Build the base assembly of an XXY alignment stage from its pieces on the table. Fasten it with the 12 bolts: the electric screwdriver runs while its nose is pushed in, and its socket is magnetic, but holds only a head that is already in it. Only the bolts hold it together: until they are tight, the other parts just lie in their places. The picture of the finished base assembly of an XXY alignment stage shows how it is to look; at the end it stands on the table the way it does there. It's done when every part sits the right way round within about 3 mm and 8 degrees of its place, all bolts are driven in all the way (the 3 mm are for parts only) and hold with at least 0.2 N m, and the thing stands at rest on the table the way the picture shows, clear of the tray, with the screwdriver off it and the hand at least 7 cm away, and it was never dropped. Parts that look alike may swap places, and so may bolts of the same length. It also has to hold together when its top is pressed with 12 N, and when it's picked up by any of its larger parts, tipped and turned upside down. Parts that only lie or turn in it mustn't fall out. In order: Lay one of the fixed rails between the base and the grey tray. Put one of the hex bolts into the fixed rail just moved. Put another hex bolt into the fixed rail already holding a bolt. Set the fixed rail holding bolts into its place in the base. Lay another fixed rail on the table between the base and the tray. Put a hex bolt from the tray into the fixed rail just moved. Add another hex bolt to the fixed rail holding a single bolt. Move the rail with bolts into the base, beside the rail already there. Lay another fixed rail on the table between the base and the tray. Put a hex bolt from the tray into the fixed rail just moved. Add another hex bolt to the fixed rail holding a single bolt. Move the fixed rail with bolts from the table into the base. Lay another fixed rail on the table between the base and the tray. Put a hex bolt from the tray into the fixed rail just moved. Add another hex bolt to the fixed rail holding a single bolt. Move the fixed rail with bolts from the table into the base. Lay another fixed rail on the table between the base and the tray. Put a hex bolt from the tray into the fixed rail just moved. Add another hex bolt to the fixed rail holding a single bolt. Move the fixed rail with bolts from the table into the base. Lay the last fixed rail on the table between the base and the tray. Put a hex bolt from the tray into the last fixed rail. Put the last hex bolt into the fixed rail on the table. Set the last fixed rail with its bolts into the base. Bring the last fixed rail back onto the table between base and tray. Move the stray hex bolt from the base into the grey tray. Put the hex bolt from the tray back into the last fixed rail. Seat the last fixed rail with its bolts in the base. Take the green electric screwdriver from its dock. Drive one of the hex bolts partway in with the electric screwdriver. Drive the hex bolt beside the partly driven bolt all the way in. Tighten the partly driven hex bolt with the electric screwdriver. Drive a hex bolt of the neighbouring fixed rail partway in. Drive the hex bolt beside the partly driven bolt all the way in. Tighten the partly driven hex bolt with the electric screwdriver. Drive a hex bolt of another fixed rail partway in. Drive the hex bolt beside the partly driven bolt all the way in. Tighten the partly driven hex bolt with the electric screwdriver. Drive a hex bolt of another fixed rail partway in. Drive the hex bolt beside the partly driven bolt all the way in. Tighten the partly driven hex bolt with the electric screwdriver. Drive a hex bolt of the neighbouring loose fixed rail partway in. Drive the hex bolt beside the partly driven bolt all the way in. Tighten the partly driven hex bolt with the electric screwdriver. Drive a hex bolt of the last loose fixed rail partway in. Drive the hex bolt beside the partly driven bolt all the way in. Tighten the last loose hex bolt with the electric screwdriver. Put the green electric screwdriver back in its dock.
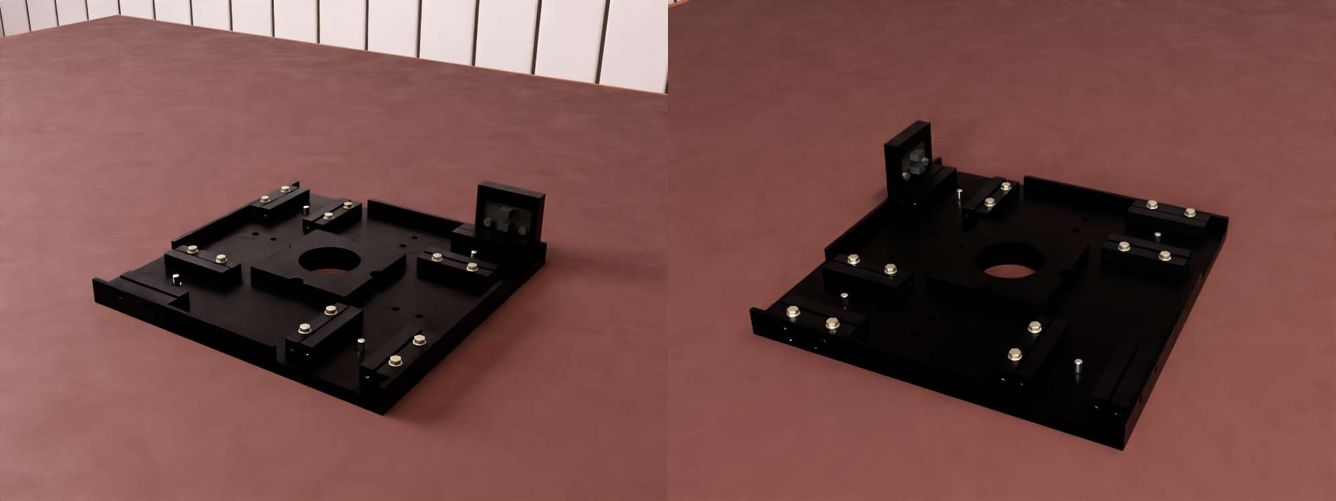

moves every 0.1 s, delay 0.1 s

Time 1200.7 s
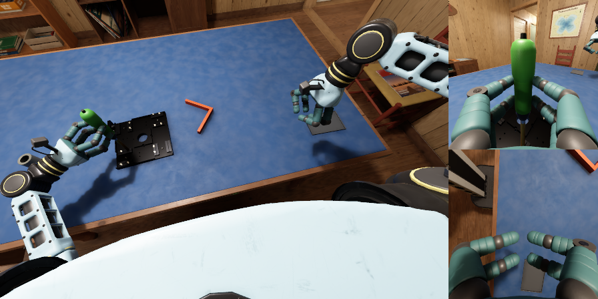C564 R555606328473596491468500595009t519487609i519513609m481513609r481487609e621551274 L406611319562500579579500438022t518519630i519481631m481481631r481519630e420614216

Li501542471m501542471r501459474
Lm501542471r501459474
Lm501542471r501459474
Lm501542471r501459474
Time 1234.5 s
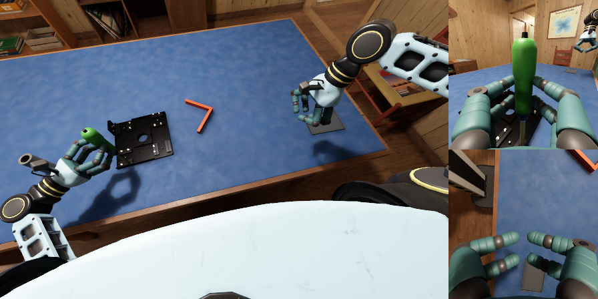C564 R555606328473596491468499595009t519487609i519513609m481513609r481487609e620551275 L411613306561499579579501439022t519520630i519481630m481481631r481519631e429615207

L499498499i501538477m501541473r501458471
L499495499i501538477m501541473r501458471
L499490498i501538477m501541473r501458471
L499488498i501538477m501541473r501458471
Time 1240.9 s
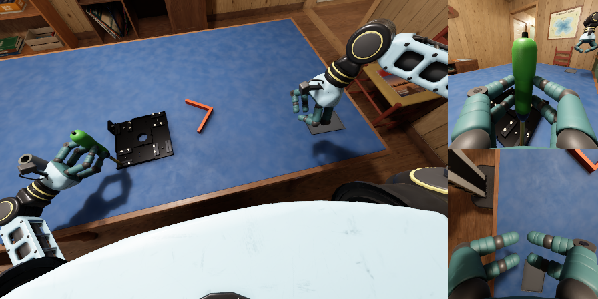C564 R555607328473596491468499595009t519487609i519513609m481513609r481487609e620551275 L405613304561498579579500439022t519520630i519482630m481481630r481519631e425613207

Li501537478m501541474r501458471
L499506499499501500500i501537478m501540474r501458471
Li501537478m501541474r501458471
L499505500i501538477m501541473r501458471
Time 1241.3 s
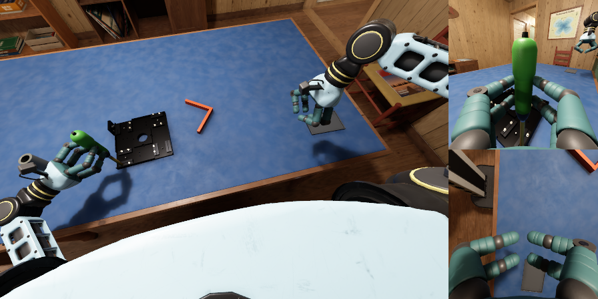C564 R555607328473596491468499595009t519487609i519513609m481513609r481487609e620551275 L405613304562498579579500438022t519520630i519482630m481481631r481519630e424613207

Li501538477m501541473r501458471
L499506500i501538477m501541473r501458471
Li501538477m501541473r501458471
Li501538477m501541473r501458471
Li501538477m501541473r501458471
Lt500472486i500539475r500459474
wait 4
Le503502502
L499504499
L499502500
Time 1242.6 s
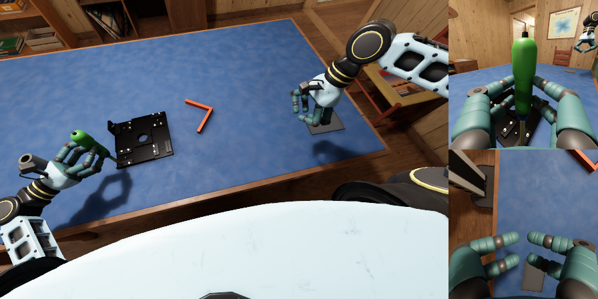C564 R555607328473596491468499595009t519487609i519513609m481513609r481487609e620551275 L405613304562498579579501438022t519520630i519482630m481481630r481519631e425614207

L499498500
L499494500
L501489500
L505486501
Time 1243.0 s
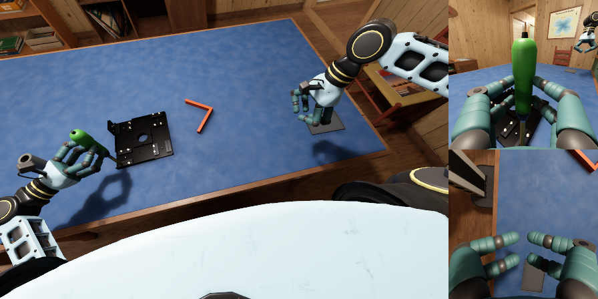C564 R555606328473596491468500595009t519487609i519513609m481513609r481487609e620551275 L405612304562499579579500438022t519520630i519482630m481481630r481519631e425614207

L515485505
L527487510
L541492516
L550495521
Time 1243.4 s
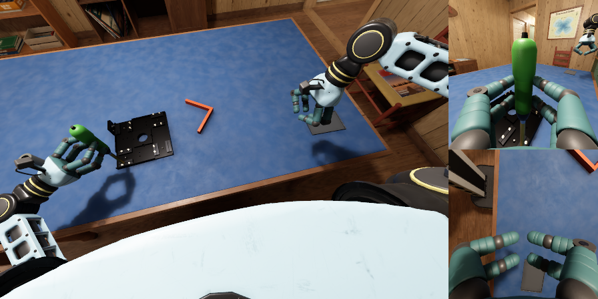C564 R555606328473596491468500595009t519487609i519513609m481513609r481487609e621551274 L410608306562499579579500438022t518520630i519482630m481481630r481519631e428614206

L553498523
L552498523
L543499518
L532499513
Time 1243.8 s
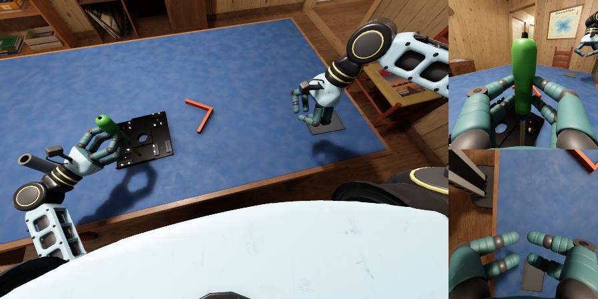C564 R555606328473596491468500595009t519487609i519513609m481513609r481487609e620551274 L426607313562499579579500438022t518520630i519482630m481481630r481519631e435615207

L519499507
hold
L504499500
hold
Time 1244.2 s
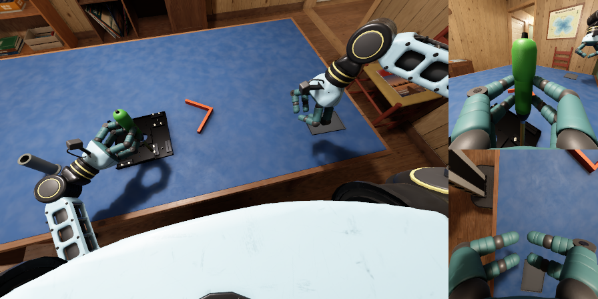C564 R555606328473596491468500595009t519487609i519513609m481513609r481487609e620551274 L432607316562499579579500438022t518520630i519482630m481481630r481519631e437616208

hold
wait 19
L500500499
L500502500
L501505500
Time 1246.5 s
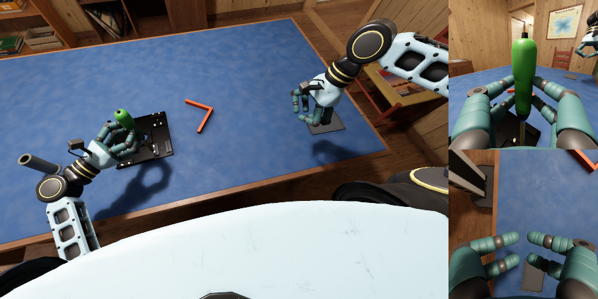C564 R555606328473596491468500595009t519487609i519513609m481513609r481487609e620551274 L432608316562499579579500438022t518520630i519482630m481481630r481519631e437616207

L501507500
L500507499
L500507499
L500507499
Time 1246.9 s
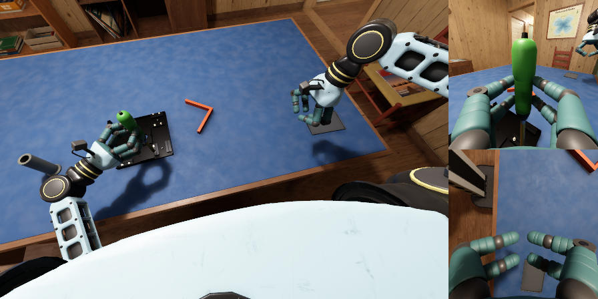C564 R555606328473596491468500595009t519487609i519513609m481513609r481487609e620551274 L432610316562499579579500438022t519520630i519482630m481481630r481519631e438616208

L500509499
hold
L499505499r500458473
hold
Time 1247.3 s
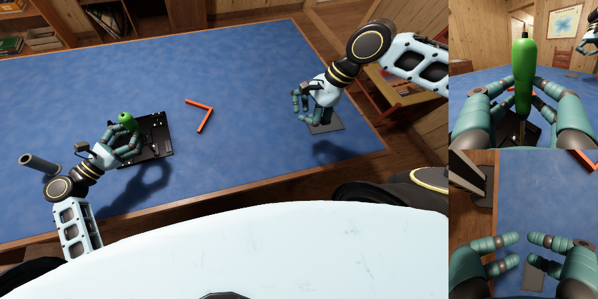C564 R555606328473596491468499595009t519487609i519513609m481513609r481487609e620551275 L432611317562499579579500438022t519520630i519482630m481481630r481519631e438616208

L499503499
L499504499
hold
L499505499
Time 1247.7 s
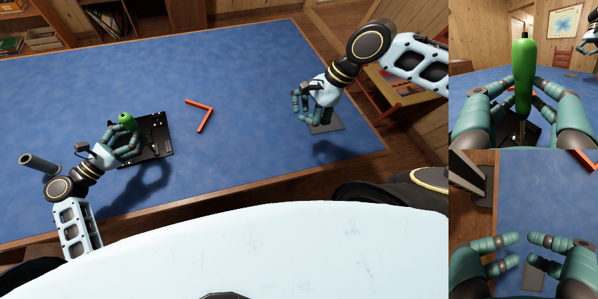C564 R555606328473596491468499595009t519487609i519513609m481513609r481487609e620551275 L432611317562499579579500438022t519520630i519482630m481481630r481519631e438616208

hold
hold
hold
L499505500
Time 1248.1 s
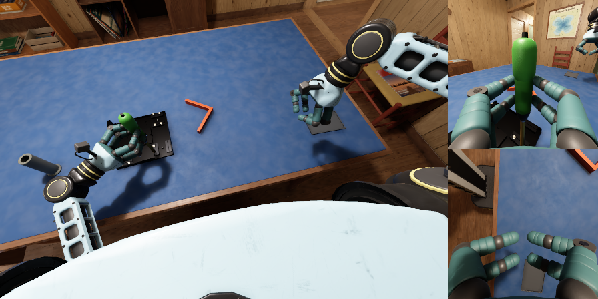C564 R555606328473596491468499595009t519487609i519513609m481513609r481487609e620551275 L432612317562499579579500438022t519520630i519482630m481481630r481519631e438616208

hold
hold
L499506499
hold
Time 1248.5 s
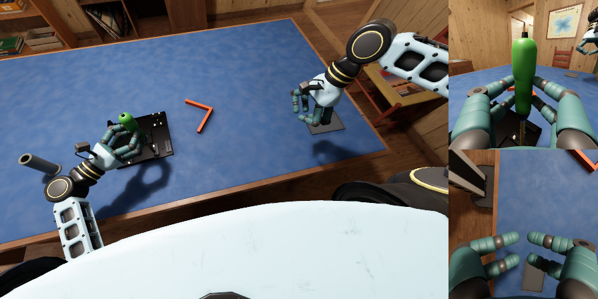C564 R555606328473596491468499595009t519487609i519513609m481513609r481487609e620551275 L432612317562499579579500438022t519520630i519482630m481481630r481519631e438616209

hold
hold
hold
L499505500
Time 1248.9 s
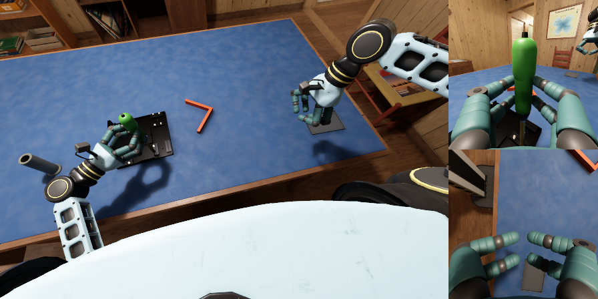C564 R555606328473596491468499595009t519487609i519513609m481513609r481487609e620551275 L432612317562498579579500438022t519520630i519482630m481481630r481519631e438616209

hold
hold
hold
hold
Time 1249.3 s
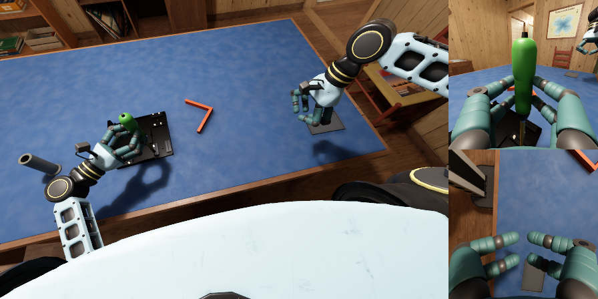C564 R555606328473596491468499595009t519487609i519513609m481513609r481487609e620551275 L432612317562499579579500438022t519520630i519482630m481481630r481519631e438616209

Le487496491
L499503499
L499502499
L499499499
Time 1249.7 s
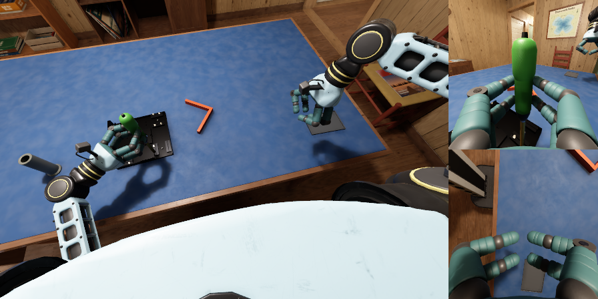C564 R555607328473596491468499595009t519487609i519513609m481513609r481487609e620551275 L432612317562499579579500438022t519520630i519482630m481481630r481519631e435615207

L499495499
L499492499
L499489500
L498487504
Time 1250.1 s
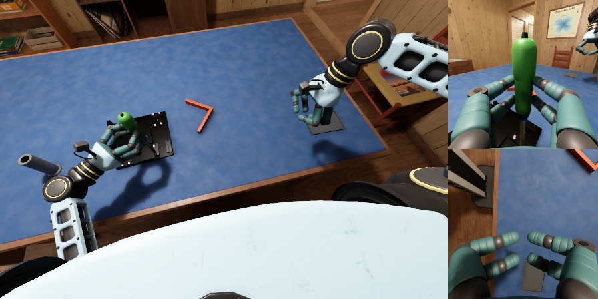C564 R555607328473596491468500595009t519487609i519513609m481513609r481487609e620551274 L432611317562499579579500438022t519520630i519482630m481481630r481519631e434615206

L498487507
L497492511
L496495513
L495498512
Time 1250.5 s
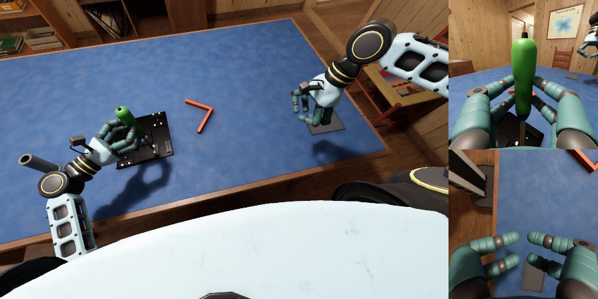C564 R555607328473596491468500595009t519487609i519513609m481513609r481487609e620551274 L431608320562499579579500438022t519520630i519482630m481481630r481519631e432615209

L496498508
L497499504
L499499501
hold
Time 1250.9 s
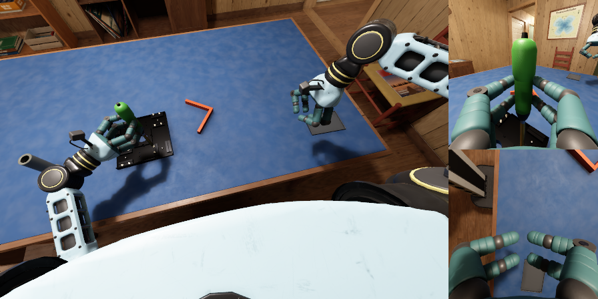C564 R555607328473596491468500595009t519487609i519513609m481513609r481487609e621551274 L431607322562499579579500438022t519520630i519482630m481481630r481519631e431616211

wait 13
Li499540474
Li499540474r499458473
Li499539474r499458473
Li499539474r499458473
Li499539474r499458473
Li499539474m499541473r499458473
Li499539474m499541473r499458473
Li499539474m499541473r499458473
Li499539474m499541473r499458473
Li499539474m499541473r499458473
Li499539474m499541473r499458473
Li499539474m499541473r499458473
Li499539474m499541473r499458473
L500501499i499539474m499541473r499458473
L500504500i499539474m499541473r499458473
L500506500i499539475m499541474r499458473
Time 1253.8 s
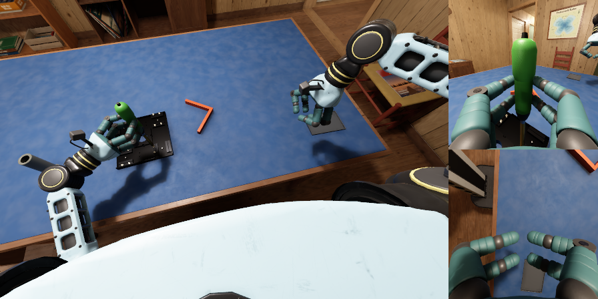C564 R555607328473596491468500595009t519487609i519513609m481513609r481487609e620551274 L431608322562499579579500438022t519520630i519482630m481481630r481519631e431616211

L500507500i499539475m499541474r499458473
L500507499i499539474m499541473r499458473
L500508499i499540474m499541473r499458473
L500508499i499540474m499541473r499458473
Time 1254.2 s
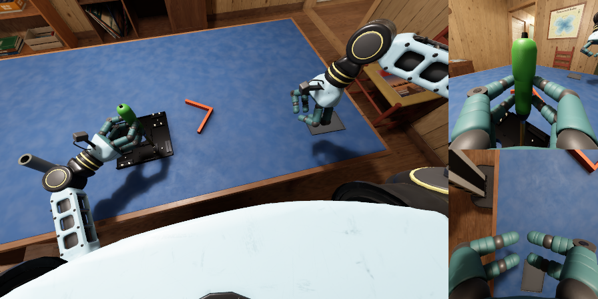C564 R555607328473596491468500595009t519487609i519513609m481513609r481487609e620551274 L431610322562499579579500438022t519520630i519482630m481481630r481519631e432616211

L500508499i499539474m499541473r499458473
L499506499i499540474m499541473r499458473
L499503499i499539474m499541473r499459473
L499503499i499539474m499541473r499459473
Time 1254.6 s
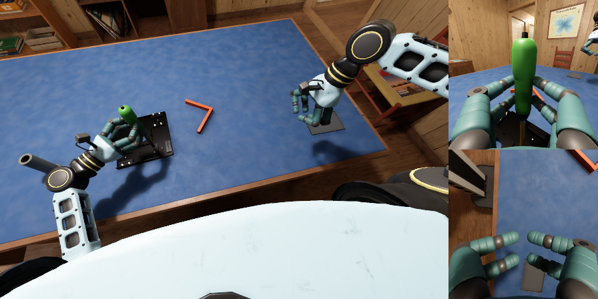C564 R555607328473596491468500595009t519487609i519513609m481513609r481487609e620551275 L431611323562499579579500438022t519520630i519482630m481481630r481519631e432616212

L499504499i499539474m499541473r499459473
L499505499i499539474m499541473r499459473
Li499539474m499541473r499458473
Li499539474m499541473r499458473
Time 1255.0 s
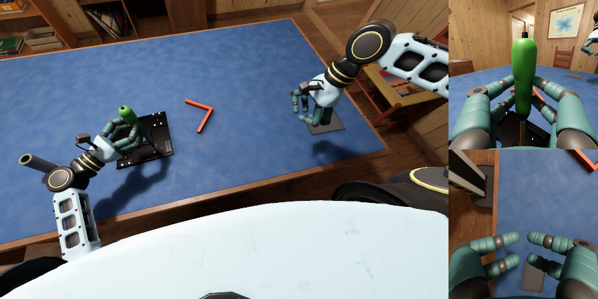C564 R555607328473596491468499595009t519487609i519513609m481513609r481487609e620551275 L430612323562499579579500438022t519520630i519482630m481481630r481519631e431616212

L500505499i499539475m499541474r499459473
Li499539475m499541474r499459473
Li499539474m499541473r499459473
L499505499500500500500i499539474m499541473r499459473
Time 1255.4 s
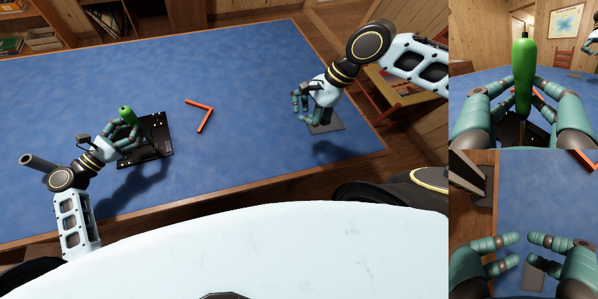C564 R555607328473596491468499595009t519487609i519513609m481513609r481487609e620551275 L431612323562499579579500438022t519520630i519482630m481481630r481519631e432616212

Li499539474m499541473r499459473
L499506500i499539474m499541473r499459473
Li499539474m499541473r499459473
L499505500i499539475m499541474r499458473
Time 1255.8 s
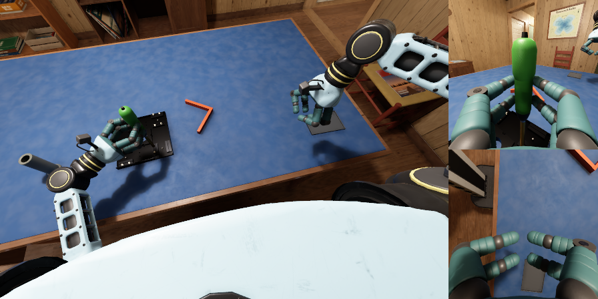C564 R555607328473596491468499595009t519487609i519513609m481513609r481487609e620551275 L431612323562498579579501438022t519520630i519482630m481481630r481519631e432616212

Li499539475m499541474r499458473
Li499540474m499541473r499458473
L499506499i499540474m499541473r499459473
Li499540474m499541473r499458473
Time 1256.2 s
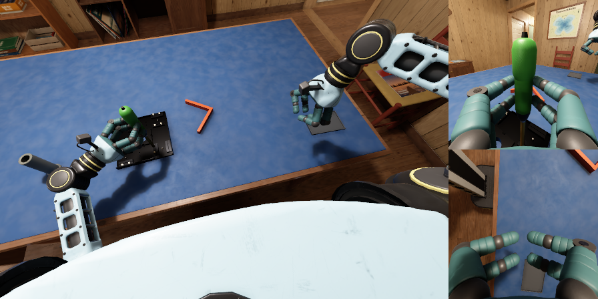C564 R555607328473596491468499595009t519487609i519513609m481513609r481487609e620551275 L430612323562498579579501438022t519520630i519482630m481481630r481519631e432616212

L499505499i499539474m499541473r499458473
Li499539474m499541473r499458473
L499506500i499539474m499541473r499459473
Li499539474m499541473r499459473
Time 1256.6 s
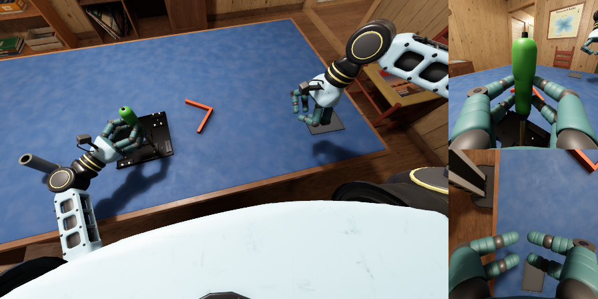C564 R555607328473596491468499595009t519487609i519513609m481513609r481487609e620551275 L430612323562498579579501438022t519520630i519482630m481481630r481519631e432616212

Li499539475m499541474r499458473
Li499539475m499541474r499458473
Li499539474m499541473r499459473
Li499540474m499541473r499459473
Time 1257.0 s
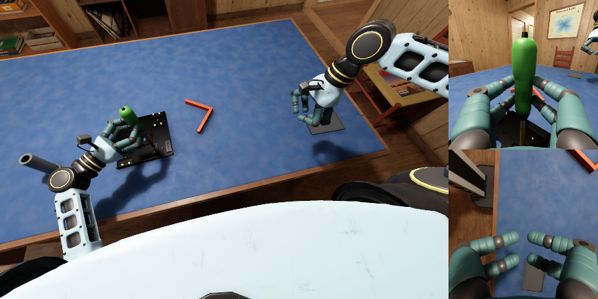C564 R555607328473596491468499595009t519487609i519513609m481513609r481487609e620551275 L430612323562498579579501438022t519520630i519482630m481481630r481519631e432616212

Li499539474m499541473r499458473
L499506500i499539474m499541473r499458473
Li499539474m499541473r499458473
Li499539474m499541473r499459473
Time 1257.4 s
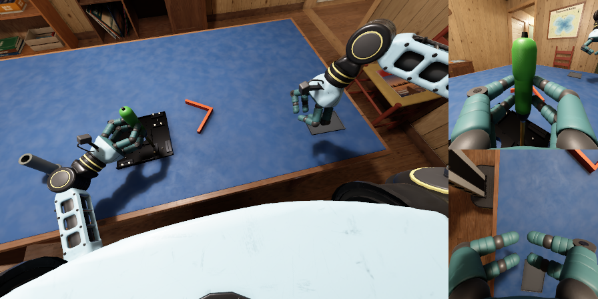C564 R555607328473596491468499595009t519487609i519513609m481513609r481487609e620551275 L431613323562498579579501438022t519520630i519482630m481481630r481519631e432616212

Li499540474m499541473r499459473
Li499539475m499541474r499458473
L499506499i499539475m499541474r499458473
Li499540474m499541473r499458473
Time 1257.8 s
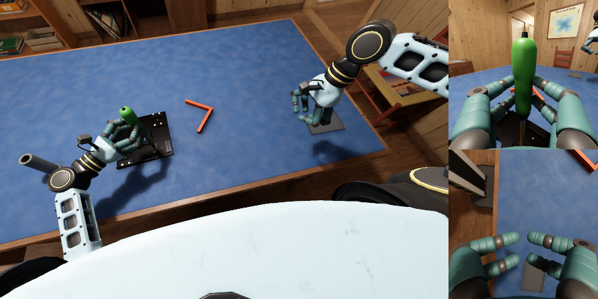C564 R555607328473596491468499595009t519487609i519513609m481513609r481487609e620551275 L431613323562498579579501438022t519520630i519482630m481481630r481519631e432616212

Li499540474m499541473r499459473
Li499539474m499541473r499459473
L499506500i499539474m499541473r499459473
Li499539474m499541473r499458473
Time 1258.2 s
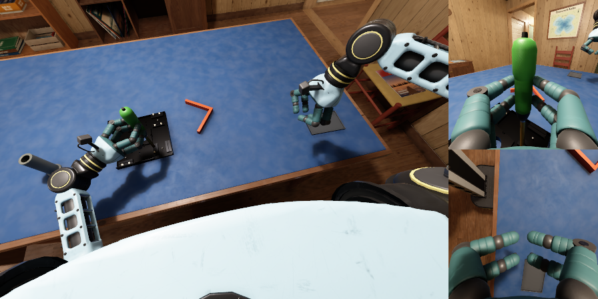C564 R555607328473596491468499595009t519487609i519513609m481513609r481487609e620551275 L431613323562498579579501438022t519520630i519482630m481481630r481519631e432616212

Li499539474m499541473r499458473
Li499539474m499541473r499458473
Li499539474m499541473r499459473
L499506500i499539474m499541473r499458473
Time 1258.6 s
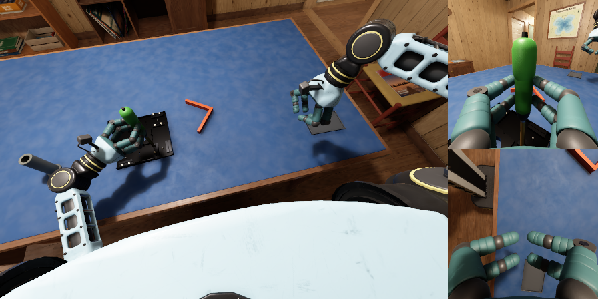C564 R555607328473596491468499595009t519487609i519513609m481513609r481487609e620551275 L431613323562498579579501438022t519520630i519482630m481481630r481519631e432616212

Li499539474m499541473r499458473
Li499539475m499541474r499458473
L499506499i499540474m499541473r499459473
Li499540474m499541473r499459473
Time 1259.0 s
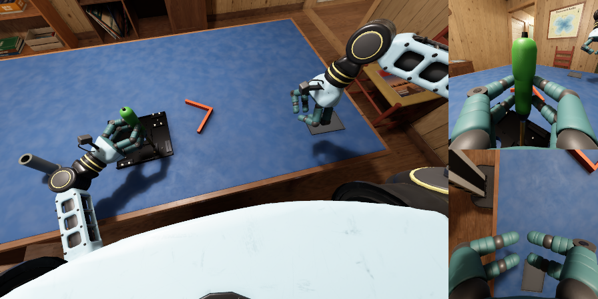C564 R555607328473596491468499595009t519487609i519513609m481513609r481487609e620551275 L431613323562498579579501438022t519520630i519482630m481481630r481519631e432616212

Li499539474m499541473r499458473
L499506499i499538476m499539475r499457472
Li499538476m499540475r499458472
Li499538476m499540475r499458472
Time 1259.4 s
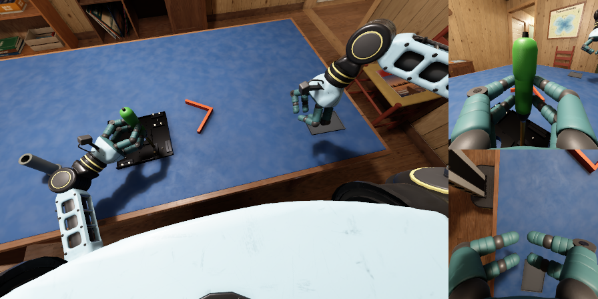C564 R555607328473596491468499595009t519487609i519513609m481513609r481487609e620551275 L430613323562498579579501438022t519520630i519482630m481482630r481520631e432616212

Li499538475m499540474r499458472
Li499539475m499540474r499458472
Li499539475m499540474r499458472
Li499539475m499540474r499458472
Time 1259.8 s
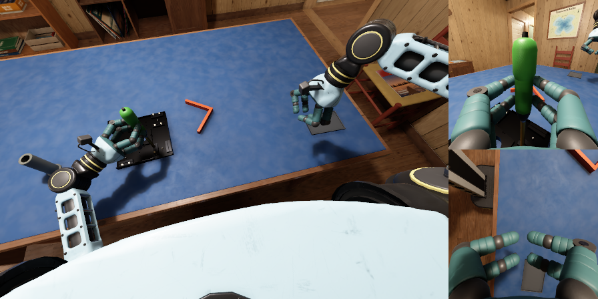C564 R555607328473596491468499595009t519487609i519513609m481513609r481487609e620551275 L430613323562498579579501438022t519520630i519482630m481482630r481520631e432616212

Li499539475m499540474r499458472
Li499539475m499540474r499458472e491498494
Li499539475m499540474r499458472
L499504499i499539475m499540474r499458472
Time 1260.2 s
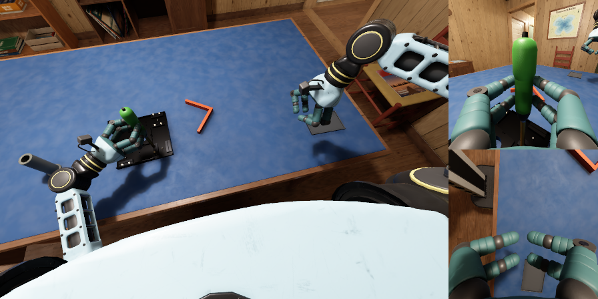C564 R555607328473596491468499595009t519487609i519513609m481513609r481487609e620551275 L430613323562498579579501438022t519520630i519482630m481482630r481520631e430616211

L499502499i499539475m499540474r499458472
L499498499i499539475m499540474r499458472
L500494499i499539475m499540474r499458472
L500489499i499539475m499540474r499458472
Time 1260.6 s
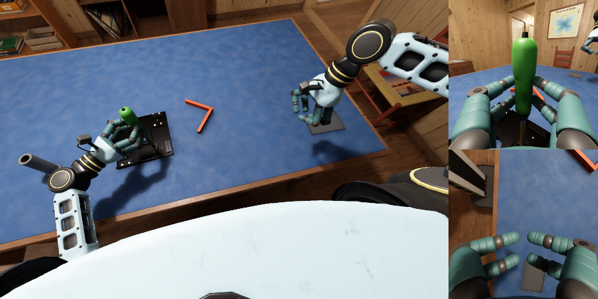C564 R555607328473596491468500595009t519487609i519513609m481513609r481487609e620551275 L430612323562498579579500438022t519520630i519482630m481482630r481520631e429615210

L501488497i499539475m499540474r499458472
L502487494i499538475m499540474r499458472
L503490489i499539475m499540474r499458472
L505495485i499539476m499540475r499458472
